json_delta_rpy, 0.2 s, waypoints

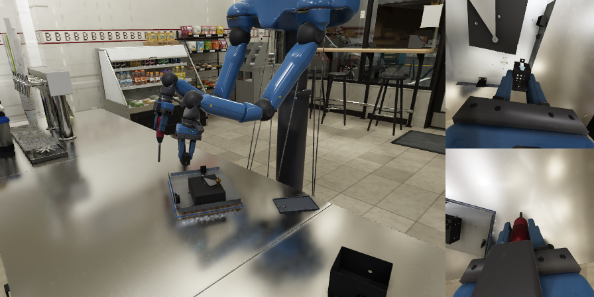R 597 -217 210, 34 -1 -94, -1 -100 0, 36. L 632 43 156, 20 -7 -98, 91 -36 21, 31. Base. Camera 1239 996 597, -60 -72 -35, -76 65 -3

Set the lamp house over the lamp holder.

{"right": {"position": {"x": -0.6, "y": 0.2, "z": 1.3}, "grip": 0.00}, "left": {"position": {"x": -5.9, "y": -1.1, "z": -13.5}, "rotation": {"roll": 1.0, "pitch": 2.6, "yaw": -0.6}, "grip": 0.00}, "base": {"forward": 0.0, "left": -0.2, "turn_left": 0.0}}
